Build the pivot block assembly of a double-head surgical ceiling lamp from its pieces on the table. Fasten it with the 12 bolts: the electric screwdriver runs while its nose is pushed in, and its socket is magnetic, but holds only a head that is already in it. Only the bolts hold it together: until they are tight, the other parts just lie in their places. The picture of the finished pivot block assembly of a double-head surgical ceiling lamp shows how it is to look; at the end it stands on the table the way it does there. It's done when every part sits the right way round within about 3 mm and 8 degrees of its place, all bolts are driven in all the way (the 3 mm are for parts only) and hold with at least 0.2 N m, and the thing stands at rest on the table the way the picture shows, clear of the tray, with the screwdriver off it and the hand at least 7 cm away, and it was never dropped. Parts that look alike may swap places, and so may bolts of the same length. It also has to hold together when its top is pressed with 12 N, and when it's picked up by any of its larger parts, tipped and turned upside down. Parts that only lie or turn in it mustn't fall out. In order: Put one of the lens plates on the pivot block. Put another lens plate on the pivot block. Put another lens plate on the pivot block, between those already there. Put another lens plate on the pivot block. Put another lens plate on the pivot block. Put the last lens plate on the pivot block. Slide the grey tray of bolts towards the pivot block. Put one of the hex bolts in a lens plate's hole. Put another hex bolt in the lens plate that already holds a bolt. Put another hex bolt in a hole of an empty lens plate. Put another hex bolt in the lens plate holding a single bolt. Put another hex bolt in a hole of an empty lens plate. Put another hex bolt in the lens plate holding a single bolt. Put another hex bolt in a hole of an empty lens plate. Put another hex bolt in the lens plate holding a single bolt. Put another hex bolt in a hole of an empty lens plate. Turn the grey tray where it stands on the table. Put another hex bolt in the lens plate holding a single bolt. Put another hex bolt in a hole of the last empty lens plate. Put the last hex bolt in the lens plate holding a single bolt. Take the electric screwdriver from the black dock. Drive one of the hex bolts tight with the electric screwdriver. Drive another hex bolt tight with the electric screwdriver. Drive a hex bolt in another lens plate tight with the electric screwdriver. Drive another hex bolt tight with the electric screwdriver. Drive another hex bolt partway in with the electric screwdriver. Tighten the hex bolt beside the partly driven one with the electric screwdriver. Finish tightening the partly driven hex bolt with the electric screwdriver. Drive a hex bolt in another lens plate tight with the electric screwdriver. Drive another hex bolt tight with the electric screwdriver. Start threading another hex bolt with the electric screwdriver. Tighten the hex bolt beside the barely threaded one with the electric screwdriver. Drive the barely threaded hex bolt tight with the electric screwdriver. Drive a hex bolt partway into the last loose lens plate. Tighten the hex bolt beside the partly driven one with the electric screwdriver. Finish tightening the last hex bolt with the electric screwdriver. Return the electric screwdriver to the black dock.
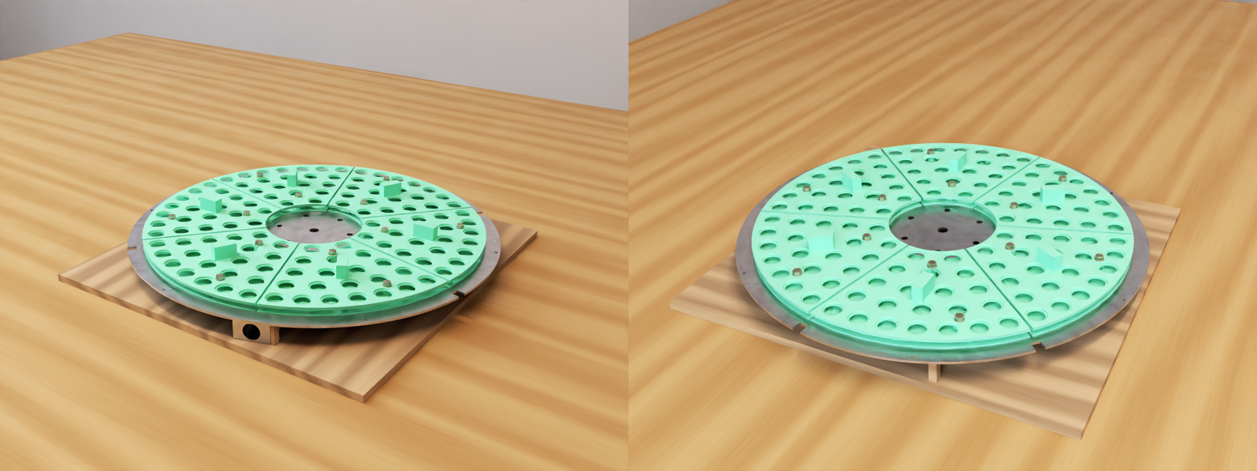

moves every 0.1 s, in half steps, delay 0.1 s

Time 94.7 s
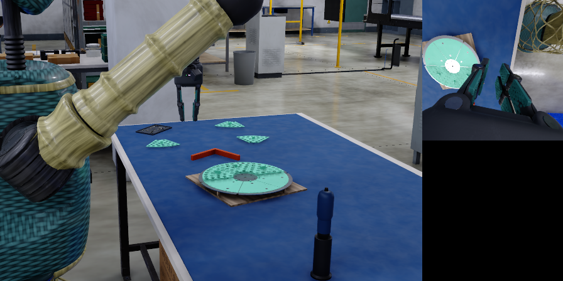C516 R480592649499600500400499490024e511506539

R480500523498494499500 B500500546
R479500520500494500500 B500500552
R480500519502494501500 B500500557
R481500517500494500500 B500500562
R482500515500496500500 B500500567
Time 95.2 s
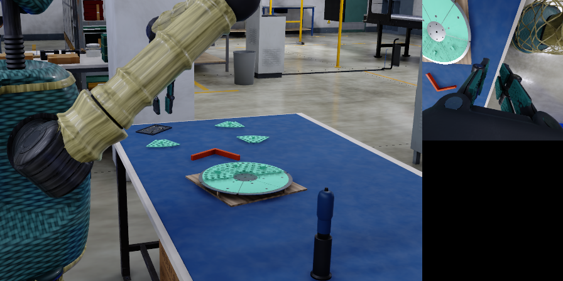C516 R456592671499600500406499466024e511506573

R480500514500496500500 B500500572
R481500510500496500500 B500500575
R484500507500496500500e495504513 B500500578
R485500505 B500500580
R488500505500498500500 B500500582
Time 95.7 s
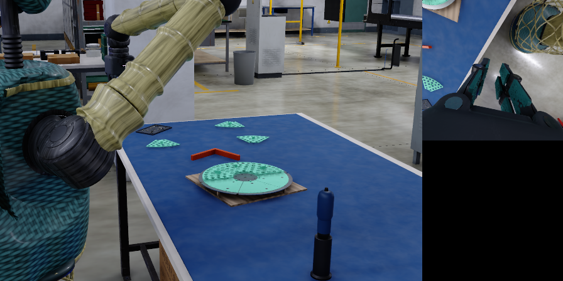C516 R418592691500600499421499438024e500506614

R487500502502496501500 B500500584
R490500501 B500500585
R496498500 B500500585
R497498501 B500500584
B500500584
